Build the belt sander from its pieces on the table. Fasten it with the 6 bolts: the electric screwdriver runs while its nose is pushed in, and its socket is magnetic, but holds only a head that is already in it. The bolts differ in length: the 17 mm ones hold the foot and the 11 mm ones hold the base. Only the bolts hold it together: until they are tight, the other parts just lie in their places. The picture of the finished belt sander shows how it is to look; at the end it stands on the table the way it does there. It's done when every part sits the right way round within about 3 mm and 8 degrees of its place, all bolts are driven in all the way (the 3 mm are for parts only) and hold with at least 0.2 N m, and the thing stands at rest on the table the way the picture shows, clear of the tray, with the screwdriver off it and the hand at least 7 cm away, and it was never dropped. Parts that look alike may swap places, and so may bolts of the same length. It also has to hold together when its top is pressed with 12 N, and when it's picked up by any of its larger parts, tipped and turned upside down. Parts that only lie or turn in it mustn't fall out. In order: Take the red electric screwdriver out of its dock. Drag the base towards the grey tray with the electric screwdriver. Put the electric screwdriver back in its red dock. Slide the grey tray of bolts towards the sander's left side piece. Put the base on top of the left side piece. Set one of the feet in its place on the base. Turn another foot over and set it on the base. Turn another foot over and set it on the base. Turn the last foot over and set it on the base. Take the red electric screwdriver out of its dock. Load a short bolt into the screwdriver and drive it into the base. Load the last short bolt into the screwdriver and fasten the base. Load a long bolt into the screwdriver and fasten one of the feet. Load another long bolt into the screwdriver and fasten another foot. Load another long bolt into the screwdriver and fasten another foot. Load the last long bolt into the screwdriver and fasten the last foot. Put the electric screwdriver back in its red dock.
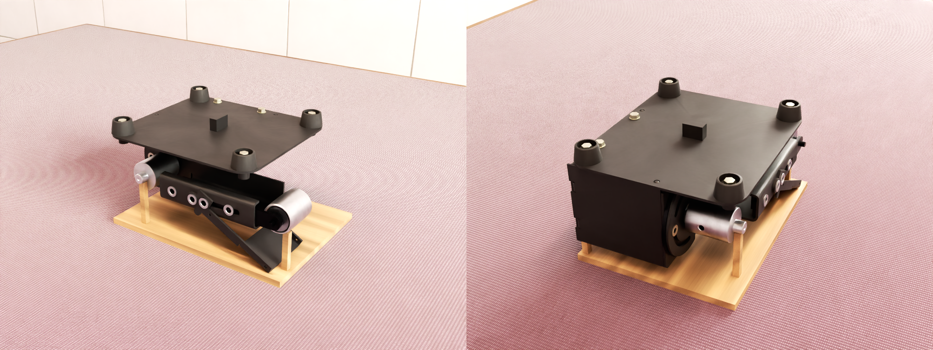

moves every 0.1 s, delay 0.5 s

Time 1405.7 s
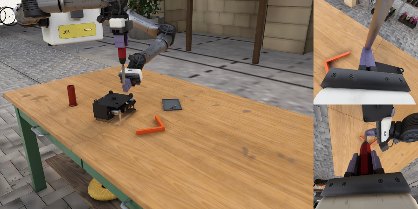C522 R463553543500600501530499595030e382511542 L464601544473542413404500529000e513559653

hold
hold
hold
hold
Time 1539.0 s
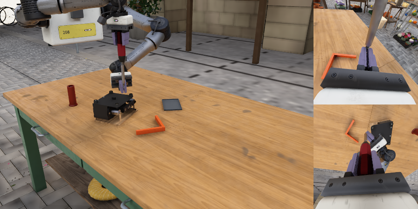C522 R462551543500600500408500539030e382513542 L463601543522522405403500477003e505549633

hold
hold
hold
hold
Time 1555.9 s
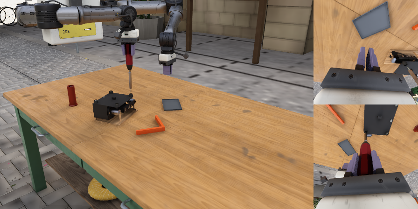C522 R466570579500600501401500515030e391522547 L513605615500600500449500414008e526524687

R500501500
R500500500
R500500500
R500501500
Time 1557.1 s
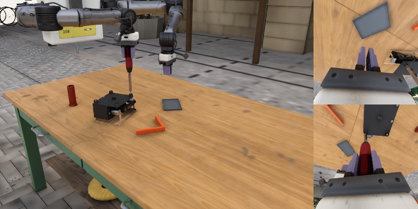C522 R466573579500600501401500515030e391524547 L513605615500600500449500414008e526524687

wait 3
R500500500
hold
R500501500
R500501500
R500501500
R500501500
R500501500
R500501500
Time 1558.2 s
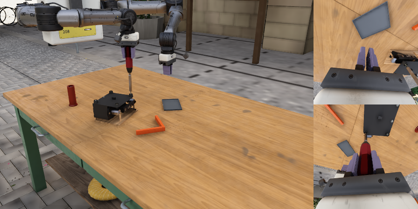C522 R466573579500600501401500515030e391524547 L513605615500600500449500414008e526524687

R500501500
R500501500
R500501500
R501501500
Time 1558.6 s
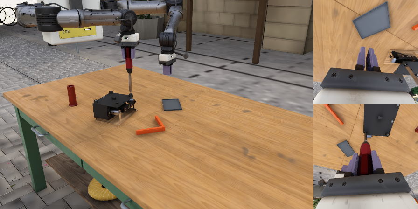C522 R466574580500600501401500515030e391525547 L513605615500600500449500414008e526524687

R501501499
hold
R500501500
R500501500
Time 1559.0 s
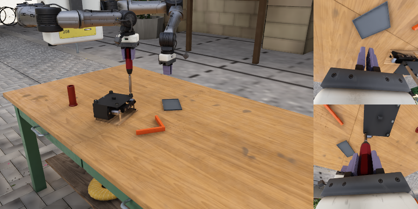C522 R466575580500600501401500515030e391525547 L513605615500600500449500414008e526524687

hold
hold
hold
hold
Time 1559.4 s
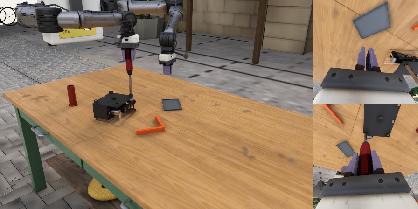C522 R466576579500600501401500515030e391526547 L513605615500600500449500414008e526524687

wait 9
R500500500
R500501500
R500502500
R500503500
R500504500
R500505500
R500505500
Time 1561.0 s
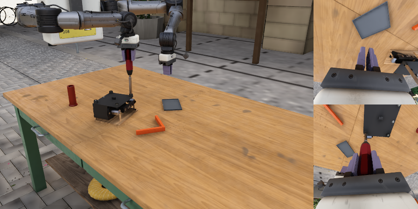C522 R466577579500600501401500515030e391526547 L513605615500600500449500414008e526524687

R500506499
hold
R500505500
hold
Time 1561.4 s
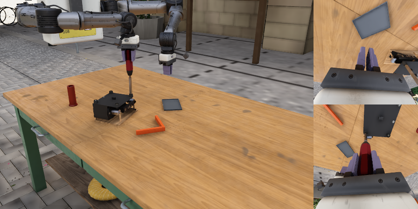C522 R466577579500600501401500515030e391526547 L514605615500600499449500414008e526524687

R499505501
hold
hold
R500505500
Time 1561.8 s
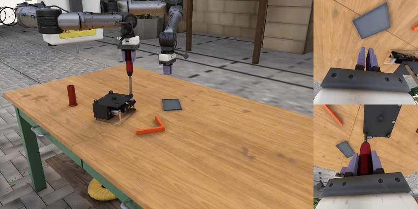C522 R466578579500600501401499515030e391527547 L514605615500600499449500414008e526524687

hold
R500505500
hold
hold
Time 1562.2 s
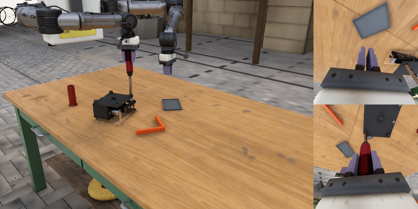C522 R466578579500600501401500515030e391527547 L514605615500600499449500414008e526524687

R499505500
hold
R499506500
hold
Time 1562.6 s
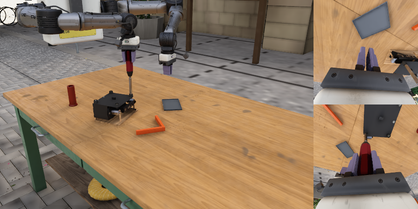C522 R466578579500600501401499515030e392527547 L514605615500600499449500414008e526524687

R500505500
hold
hold
R499505501
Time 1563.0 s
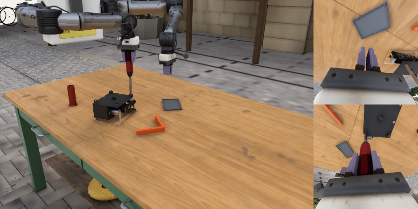C522 R466578579500600501401500515030e391527547 L514605615500600499449500414008e526524687

hold
hold
R500506500
hold
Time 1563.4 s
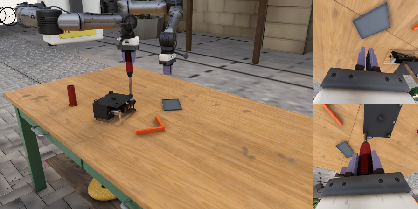C522 R466578579500600501401499515030e392527547 L514605615500600499449500414008e526524687

hold
hold
R499506500
hold
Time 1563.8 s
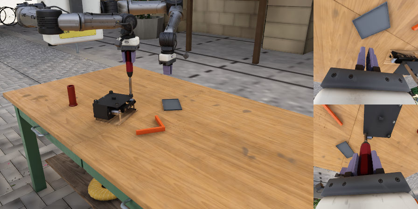C522 R466579579500600501401500515030e392527547 L514605615500600499449500414008e526524687

hold
hold
hold
hold
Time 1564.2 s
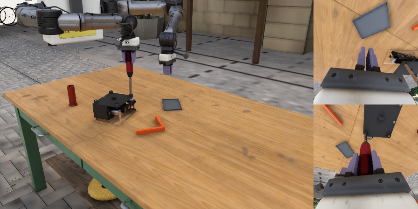C522 R466579579500600501401499515030e392528547 L514605615500600499449500414008e526524687

hold
hold
hold
hold
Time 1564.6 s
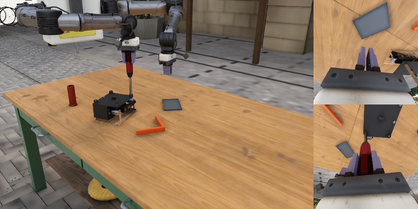C522 R466579579500600501401500515030e391528547 L514605615500600499449500414008e526524687

hold
hold
hold
hold
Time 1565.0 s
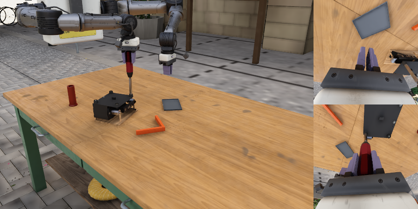C522 R466579579500600501401500514030e391528547 L514605615500600499449500414008e526524687

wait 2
R500504500
R500503500
R500501500
R500499500
R500496500
R500491500
R501485500e500489500
R501482500 Le500501500
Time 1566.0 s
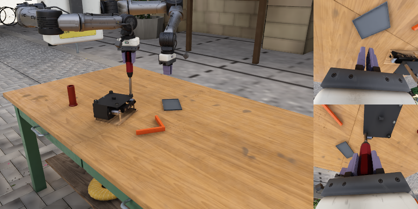C522 R466579579500600501401499515030e392527547 L514605615500600499449500414008e526524687

R501485499e500490500
R499492500 Le500504501
hold
hold
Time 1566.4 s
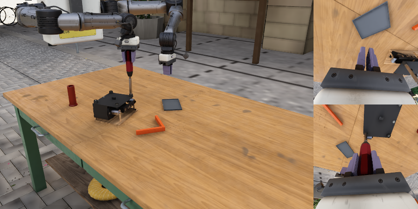C522 R466577580500600501401500515030e391526547 L513605615500600500449500414008e526523687

hold
hold
hold
hold
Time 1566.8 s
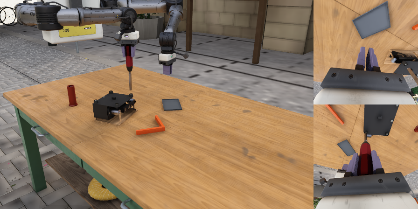C522 R466572579500600501401500515030e391524547 L513605615500600499449500414008e526524687

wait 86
R500497499
R500492499
R501486499
R501484500
R501486500
R500492500
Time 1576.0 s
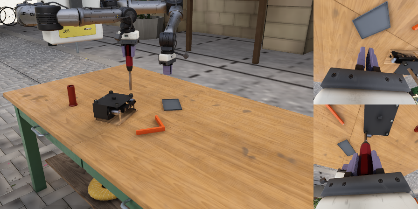C522 R466572579500600501401500515030e391523547 L513605615500600500449500414008e526524687

hold
hold
hold
hold
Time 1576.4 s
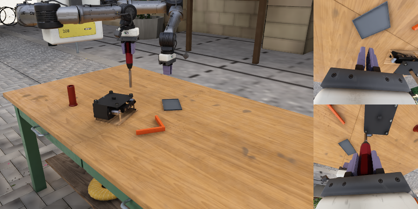C522 R466567579500600501401500515030e391521547 L513605615500600499449500414008e526524687

hold
B500498505
B501494512
B502488522
B502483530
B502479539
B503475546
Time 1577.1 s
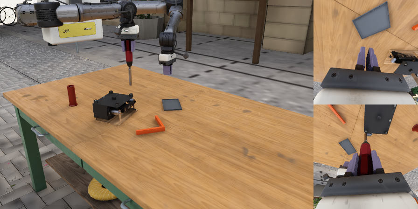C522 R466566579500600501401500515030e392520547 L513605615500600500449500414008e526524688

B503470554
B501465561
B499461567
B498458572
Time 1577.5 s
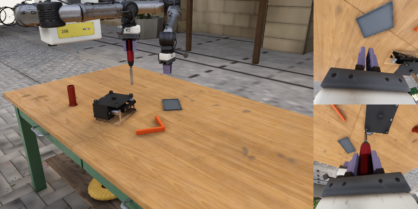C522 R468566582500600501400500508030e396520544 L513605621500600499455499411008e519524695

B495454577
B492451580
B489449583
B486449586
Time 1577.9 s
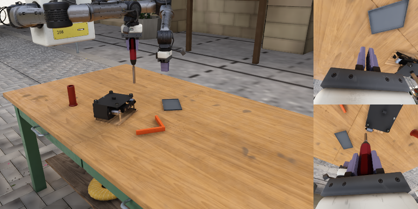C522 R470566589500600501400500493030e406520540 L508605634500600499469499405008e501524710

B482449588
B479449588
B476451587
B474454585
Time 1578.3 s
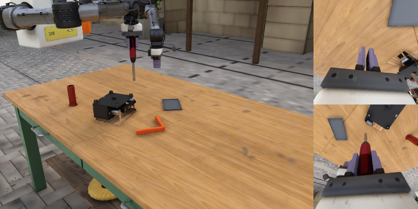C522 R467566600499600501404500471030e415520539 L494605653500600499491499400008e470524725

B472458583
B471462580
B471466576
B472470571
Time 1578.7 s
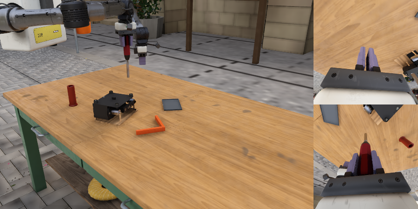C522 R457566615499600501415500448030e421520543 L470605673500600500516499401008e427524737

B473474565
B475479559
B478483551
B481486544
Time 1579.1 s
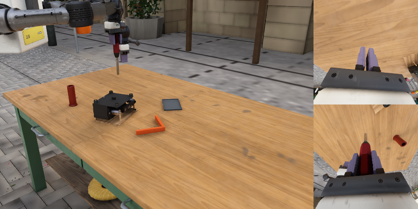C522 R440566630499600500429500429030e422520551 L439605689500600500539499408008e383524742

B484490536
B487493528
B491495520
B496497511
